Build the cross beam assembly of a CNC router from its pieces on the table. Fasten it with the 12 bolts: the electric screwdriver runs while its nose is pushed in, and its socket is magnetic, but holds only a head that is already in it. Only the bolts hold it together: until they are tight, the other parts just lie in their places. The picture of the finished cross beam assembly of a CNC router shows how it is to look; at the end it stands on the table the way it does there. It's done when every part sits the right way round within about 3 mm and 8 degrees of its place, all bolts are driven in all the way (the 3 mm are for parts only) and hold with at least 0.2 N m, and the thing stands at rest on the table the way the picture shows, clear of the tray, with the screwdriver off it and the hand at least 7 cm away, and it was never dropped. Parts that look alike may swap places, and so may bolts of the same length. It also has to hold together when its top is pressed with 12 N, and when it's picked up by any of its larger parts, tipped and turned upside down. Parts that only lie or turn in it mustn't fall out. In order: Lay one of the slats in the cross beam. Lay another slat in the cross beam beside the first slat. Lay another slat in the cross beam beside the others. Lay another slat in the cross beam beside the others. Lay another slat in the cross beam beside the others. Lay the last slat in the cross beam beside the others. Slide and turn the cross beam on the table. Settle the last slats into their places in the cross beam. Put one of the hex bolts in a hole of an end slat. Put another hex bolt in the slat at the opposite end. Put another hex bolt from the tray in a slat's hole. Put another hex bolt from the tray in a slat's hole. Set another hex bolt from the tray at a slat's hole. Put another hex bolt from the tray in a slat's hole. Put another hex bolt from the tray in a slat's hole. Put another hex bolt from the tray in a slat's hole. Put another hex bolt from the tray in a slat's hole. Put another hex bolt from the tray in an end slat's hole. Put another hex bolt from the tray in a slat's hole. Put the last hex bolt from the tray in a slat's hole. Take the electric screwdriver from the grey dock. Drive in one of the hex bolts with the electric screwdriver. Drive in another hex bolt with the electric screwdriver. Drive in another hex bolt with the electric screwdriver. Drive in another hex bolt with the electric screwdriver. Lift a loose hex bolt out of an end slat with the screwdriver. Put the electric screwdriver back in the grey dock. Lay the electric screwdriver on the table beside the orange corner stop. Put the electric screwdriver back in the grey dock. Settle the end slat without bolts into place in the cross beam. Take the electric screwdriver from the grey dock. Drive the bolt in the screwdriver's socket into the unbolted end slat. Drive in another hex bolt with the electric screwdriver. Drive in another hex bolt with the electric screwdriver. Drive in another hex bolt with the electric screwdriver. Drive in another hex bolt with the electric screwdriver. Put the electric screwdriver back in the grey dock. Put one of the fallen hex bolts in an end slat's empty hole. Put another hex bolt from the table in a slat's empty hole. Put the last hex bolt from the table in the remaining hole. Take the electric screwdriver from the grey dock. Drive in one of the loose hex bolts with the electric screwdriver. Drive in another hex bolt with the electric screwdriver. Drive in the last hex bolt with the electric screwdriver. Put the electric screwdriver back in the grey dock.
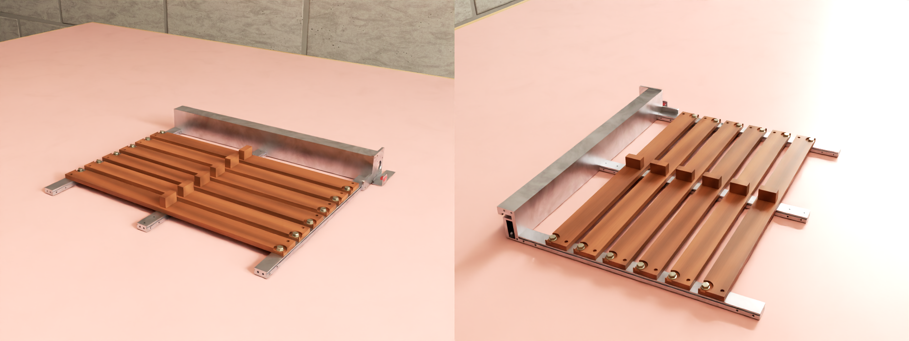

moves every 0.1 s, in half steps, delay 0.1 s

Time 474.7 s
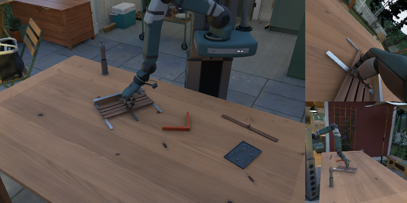C534 R468708556493600505412496453000t516538624i516556626m507545563e513570579

R502504499499500503500
hold
R500502500
hold
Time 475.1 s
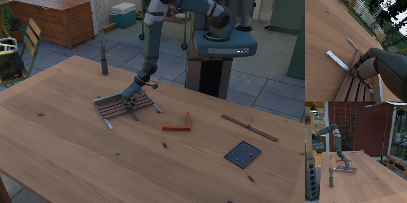C534 R468708556491600504412494453000t515538624i516556626m507545563e513571578

hold
hold
hold
Rt500508498
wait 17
Rt500506498i501493498
Rt500502499i500497499
Rt500499500i500501500
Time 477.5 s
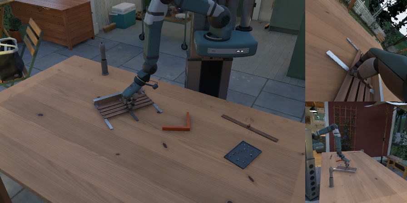C534 R468709556491600504412494453000t515538625i516556626m507545563e513571578

Rt500497500i500503500
Rt500495500i499505500
Rt500487500i499512499m500500502
Rt500486500i499509500m500499507
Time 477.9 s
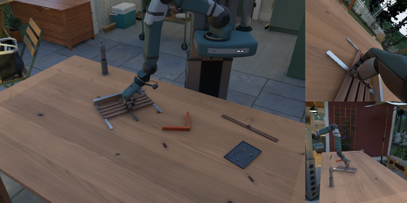C534 R468709556491600504412494453001t515536624i516559626m507545563e513571578

Rt501487500i500506500m500500507
Rt500493500i500501500m500500506
Rm500499505
Rm500500502
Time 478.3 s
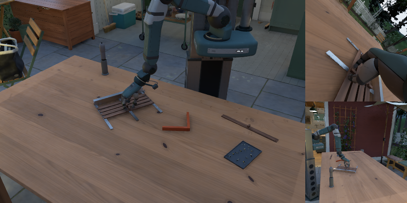C534 R468709556491600504412494453017t515524624i515568626m507545570e513571578

Rt500498501m500500502
R501500502t500499501m500500502
R503494501
R503486501t500500501
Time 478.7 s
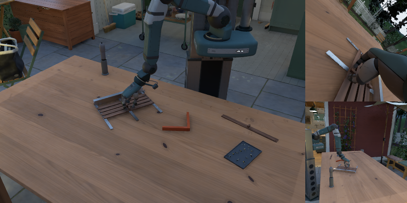C534 R468708557491600504412494453017t515524624i515567626m507544574e513571578

R507478505t500502500
R514472513500502500500t500503500
R520476521
R525484525500504500500
